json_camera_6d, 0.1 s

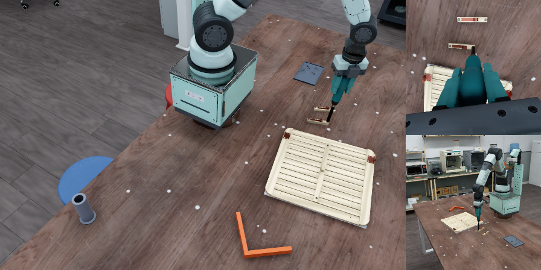R 470 -159 1146, 0 69 73, 100 -2 3, 34. Camera 903, 0 -68 -73
{"arm": {"position": [0.470, -0.159, 1.146], "rotation": [-0.035, -0.728, 0.685, 0.999, -0.024, 0.026], "gripper": 0.034}}

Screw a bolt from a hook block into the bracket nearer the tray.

{"arm": {"position": [0.470, -0.166, 1.138], "rotation": [-0.034, -0.728, 0.685, 0.999, -0.022, 0.026], "gripper": 0.000}}
